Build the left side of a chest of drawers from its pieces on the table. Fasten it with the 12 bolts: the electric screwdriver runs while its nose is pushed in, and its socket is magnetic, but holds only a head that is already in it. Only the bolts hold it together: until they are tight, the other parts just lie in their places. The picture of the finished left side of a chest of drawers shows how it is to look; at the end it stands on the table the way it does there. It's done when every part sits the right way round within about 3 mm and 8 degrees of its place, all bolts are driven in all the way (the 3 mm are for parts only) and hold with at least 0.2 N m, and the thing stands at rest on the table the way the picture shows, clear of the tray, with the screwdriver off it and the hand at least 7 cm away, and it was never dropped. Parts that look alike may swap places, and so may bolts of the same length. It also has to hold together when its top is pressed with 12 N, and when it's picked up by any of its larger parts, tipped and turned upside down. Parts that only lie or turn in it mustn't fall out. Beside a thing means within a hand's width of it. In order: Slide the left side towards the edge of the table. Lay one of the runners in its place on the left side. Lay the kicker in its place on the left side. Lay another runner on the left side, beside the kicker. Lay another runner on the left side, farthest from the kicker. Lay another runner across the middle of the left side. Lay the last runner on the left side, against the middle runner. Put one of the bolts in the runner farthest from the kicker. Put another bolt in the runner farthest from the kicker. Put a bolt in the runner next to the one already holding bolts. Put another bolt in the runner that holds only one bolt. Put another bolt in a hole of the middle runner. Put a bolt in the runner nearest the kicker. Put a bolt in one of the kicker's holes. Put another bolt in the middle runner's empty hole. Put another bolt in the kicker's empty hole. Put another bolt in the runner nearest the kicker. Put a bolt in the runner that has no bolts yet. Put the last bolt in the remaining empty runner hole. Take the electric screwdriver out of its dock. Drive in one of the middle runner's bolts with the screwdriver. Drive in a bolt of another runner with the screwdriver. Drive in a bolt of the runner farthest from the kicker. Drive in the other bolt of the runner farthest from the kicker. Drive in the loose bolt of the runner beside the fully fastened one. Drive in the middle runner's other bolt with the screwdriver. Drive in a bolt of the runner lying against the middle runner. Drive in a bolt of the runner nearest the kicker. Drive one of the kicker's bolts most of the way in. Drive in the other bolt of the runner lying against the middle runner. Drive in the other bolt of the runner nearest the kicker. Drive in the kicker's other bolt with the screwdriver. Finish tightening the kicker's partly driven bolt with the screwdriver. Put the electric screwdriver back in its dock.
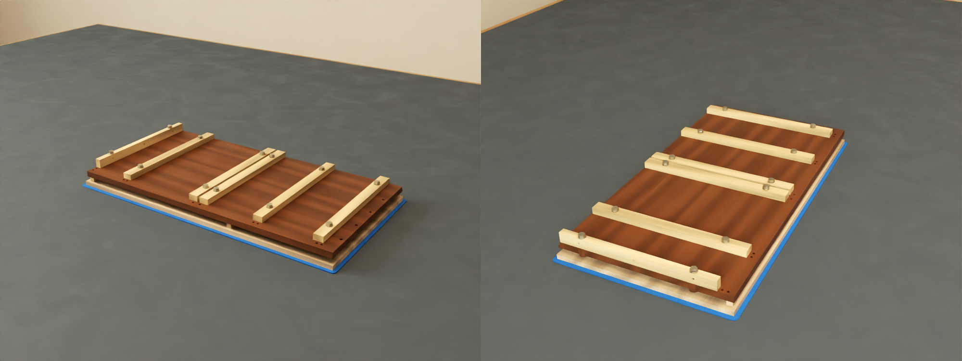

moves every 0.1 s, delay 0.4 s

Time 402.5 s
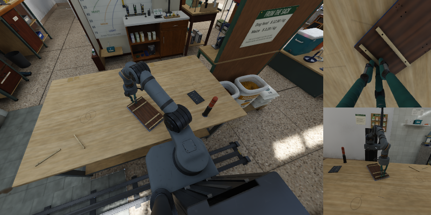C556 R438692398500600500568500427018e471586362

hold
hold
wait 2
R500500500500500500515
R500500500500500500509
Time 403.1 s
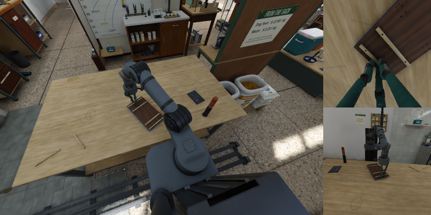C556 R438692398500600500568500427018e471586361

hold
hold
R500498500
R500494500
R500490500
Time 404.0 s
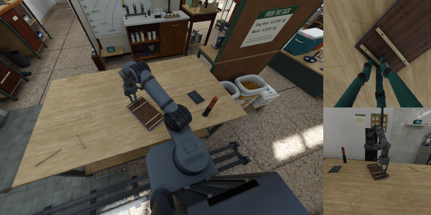C556 R438689398499600500568500427027e471584361

R485481491
R486484491
R489488493
R493493496
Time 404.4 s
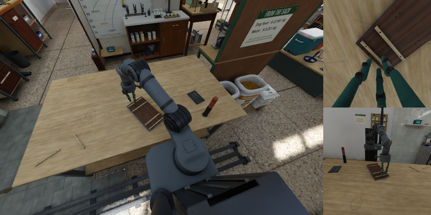C556 R434682396499600500568501427050e470580358

R497498498
hold
hold
hold
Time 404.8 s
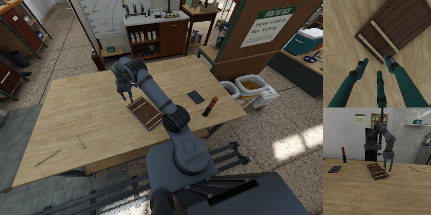C556 R430677393499600500568501427056e468578355

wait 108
B500501500
B500507500
B499519500
B499533501
B500545501
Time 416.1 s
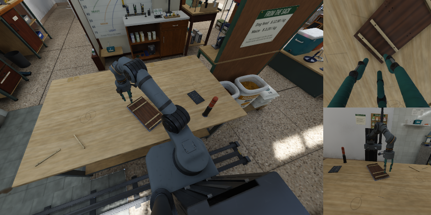C556 R430677393499600500568500427056e468578355

B500554501
B500560501
B500563501
B499562501
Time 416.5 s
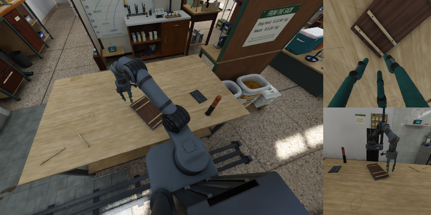C556 R429677393499600500568501427056e467578355

B499558501
R501499500 B500551501
B500541500
B500529500
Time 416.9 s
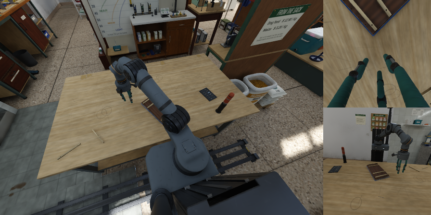C556 R430677393500600500568500427056e471578356

B500515500
hold
hold
hold
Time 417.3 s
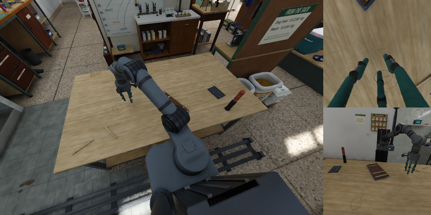C556 R430677393500600500568500427056e469578356

hold
hold
hold
hold
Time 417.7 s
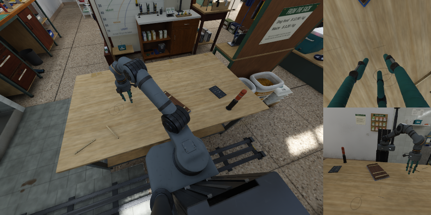C556 R429677393499600500568500427056e467578355

hold
hold
hold
hold
hold
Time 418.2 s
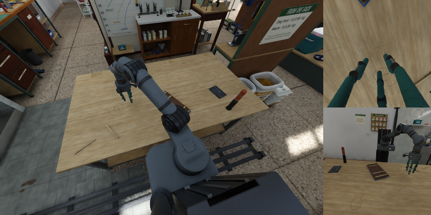C556 R430677393499600500568500427056e468578355

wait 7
R499497498500500500478
R497491494
R493488484501505499500
R487490473503513498500
R482495463504521497500
R481499458506526496500
R480502456507530496500
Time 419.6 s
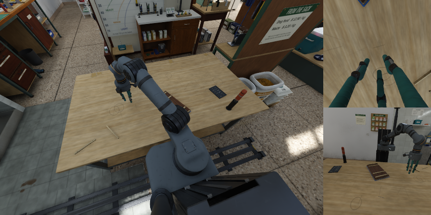C556 R429675391499600500568500426040e467575353

R479504455508531497500
R479506456510531498500
R479507456510531498500
R479507457511531498500
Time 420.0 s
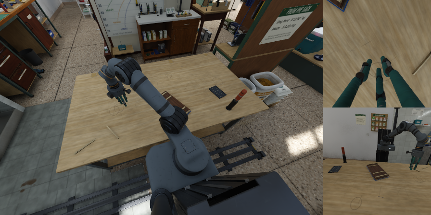C556 R421673375505600507540504409034e459570340

R479507458512530499500
R480508456513529500500
R481508456513528501500
R481507458513525502500
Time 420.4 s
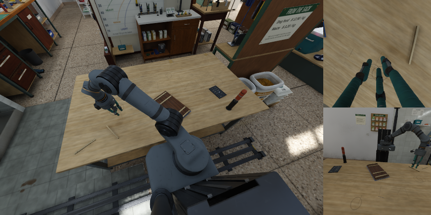C556 R412676356513598516496517402034e447572324

R482507461512522502500
R486507468509515501500
R489508476505508500500
R494507486
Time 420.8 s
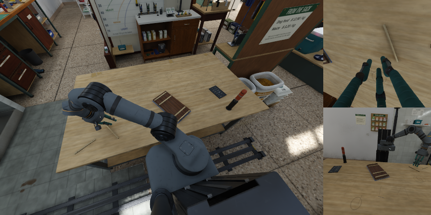C556 R404679337523594527457534417034e434579307

R498504494
R500501499499500501500
hold
R500500501
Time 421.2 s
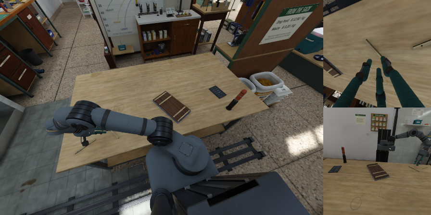C556 R398682324528590532442543431034e428586298

hold
hold
hold
hold
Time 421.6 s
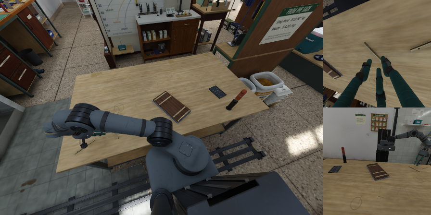C556 R398683324527591532441542431034e428586298

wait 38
R500500500500500501500
R501502501496500504500
R503505503491500507500
R508510508486500511500
R510514510482500515500
R511518510481501515500
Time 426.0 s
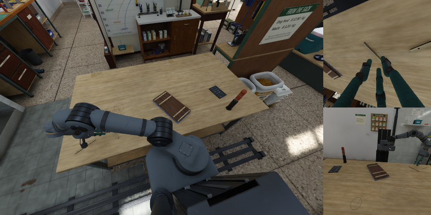C556 R398683324525592530440539430034e430584299

R509519509484501513500
R505518506491501508500
R502515502496500504500
R501509500
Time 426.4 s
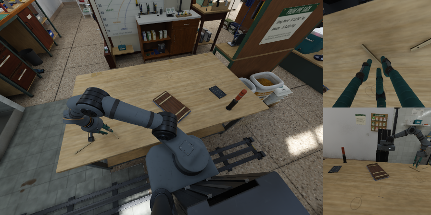C556 R401689328507599508436511424034e440577314

hold
hold
hold
hold
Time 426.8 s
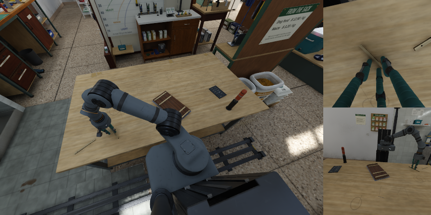C556 R403695329500600500435500424034e443579320

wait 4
R500502500
R500504500
R500504499
R500504499
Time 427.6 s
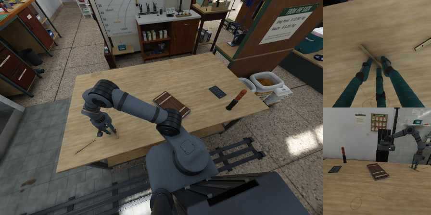C556 R403695329500600500435500424034e443579320

R501504499
R500500500
hold
hold
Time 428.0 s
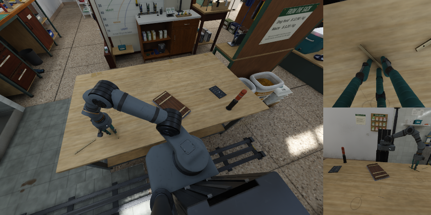C556 R403696329500600500435500424034e443580320

hold
hold
hold
hold
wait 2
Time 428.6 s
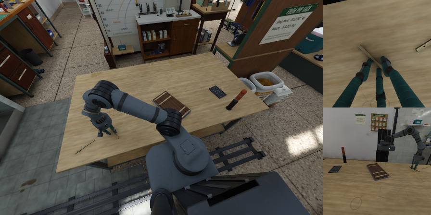C556 R403696329500600500435500424034e443580320

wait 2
R500498500
R500496500
R499496499
R498497498
R497498497
R498498497
R498498497
R497499496
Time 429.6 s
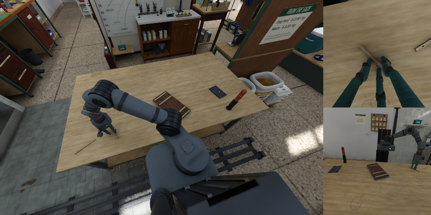C556 R403695329500600500435500424034e443579320

R496499495
R496500496
R498500498
hold
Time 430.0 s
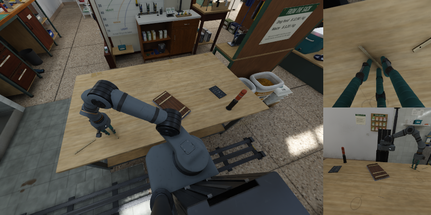C556 R402694328500600500435500424034e443579319

R500499500
hold
hold
hold
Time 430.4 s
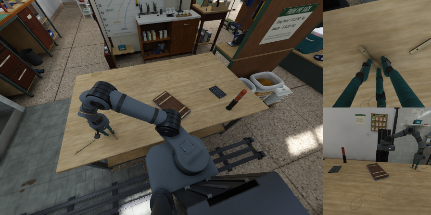C556 R401694326500600500435500424034e442579318

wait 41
R502502502
R505505506
R506504506
R503502503
hold
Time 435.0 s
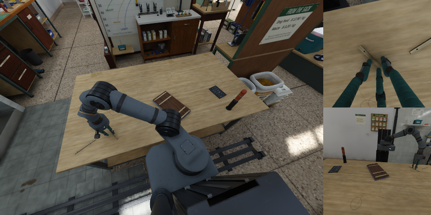C556 R401694327500600500435500424034e442579318

hold
hold
hold
hold
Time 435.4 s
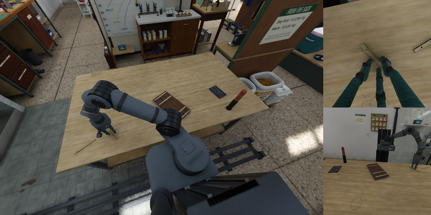C556 R402695328500600500435500424034e443579319

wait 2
R500501500
R500502500
R500504500
R500504500
R500504500
R500500500
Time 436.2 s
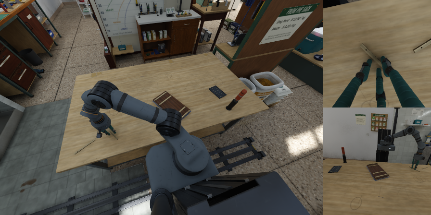C556 R402696328500600500435500424034e442579319

hold
hold
hold
hold
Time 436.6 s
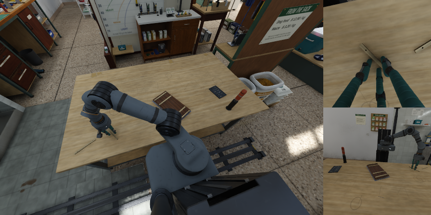C556 R402696328500600500435500424034e442580319

hold
hold
hold
hold
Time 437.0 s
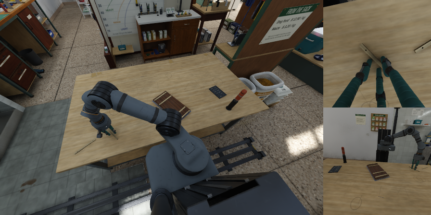C556 R402696328500600500435500424034e442580319

hold
R500500500500500500480
hold
hold
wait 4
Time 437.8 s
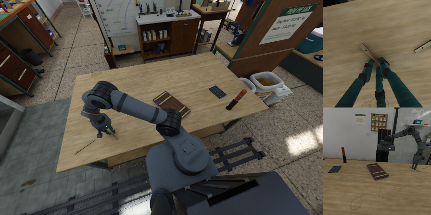C556 R402696328500600500435500424019e442580319

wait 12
R500499500
R501493501
R505486502
R514480507500502500500
R524480513500504499500
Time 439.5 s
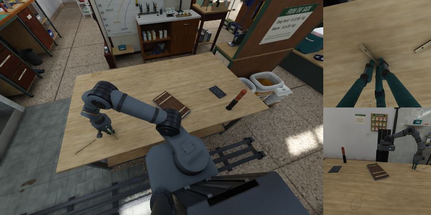C556 R402696328500600500435500424018e442580319

R533483519499509499500
R539487521499514499500
R541491522500517500500
R541495523500518499500
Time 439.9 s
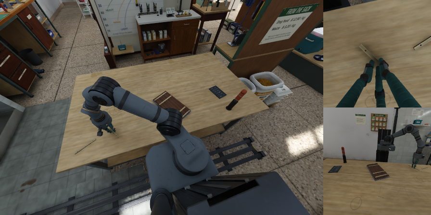C556 R410688332499600500432500427018e448573321

R540496522500519499500
R540496522500520499500
R541497522500519500500
R542498523500519499500
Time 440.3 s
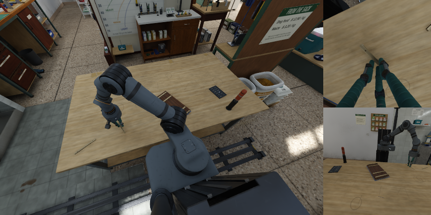C556 R427684342499600500415499447018e460565328

R542498523500520499500
R542498522500521499500
R543498521500520500500
R544497521500520500500
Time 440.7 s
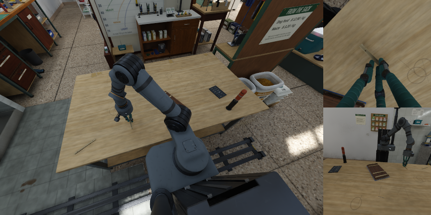C556 R442683350499600500405499470018e472560335

R544497522500520499500
R542498522500520499500
R542499522500520499500
R542499523500520500500
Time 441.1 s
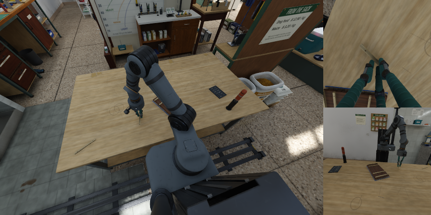C556 R461682359499600500400499500018e484557342

R542499523500519500500
R543500522500519499500
R543501522501520499500
R542501523501519499500
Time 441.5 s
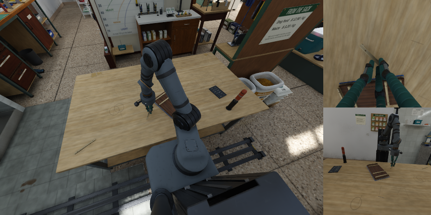C556 R482682370499600500406499533018e497555348

R541502524500518500500
R540503524500517500500
R538506522501514499500
R535509519501510499500
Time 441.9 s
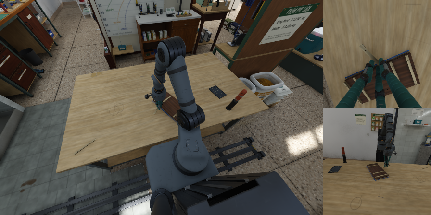C556 R498682379500600500417500556018e510555354

R526511514501506500500
R516512508
R507509504
hold
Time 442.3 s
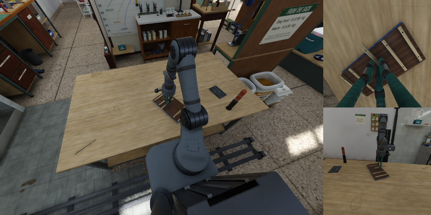C556 R514684388500600500431500572018e522559361

hold
hold
hold
hold
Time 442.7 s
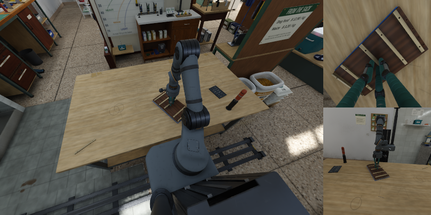C556 R519688390500600501432499574018e525561364

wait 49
R500502500
R500505499499500500500
R500507499
R500507499
R500505499
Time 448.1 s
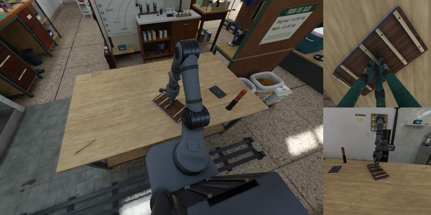C556 R519688390500600501432499574018e525562364

hold
hold
hold
hold
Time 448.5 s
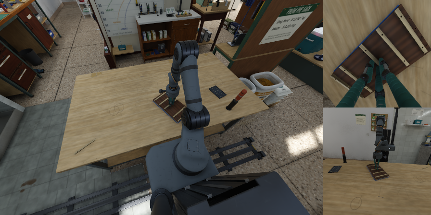C556 R519691390500600500432500574018e524564366

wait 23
R500500500499499500500
R500500501
R501500501
hold
hold
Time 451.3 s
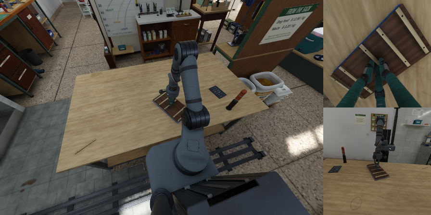C556 R519691390500600499432500573018e524564366

hold
hold
hold
hold
hold
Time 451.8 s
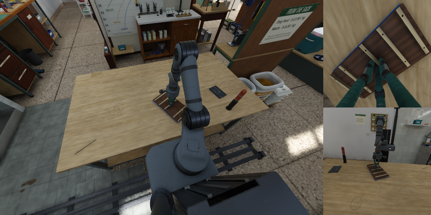C556 R519691390500600499432501573018e525564366

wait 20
R500501500
R500503500e502504499
R500505501
R500505500
R500500500
hold
hold
hold
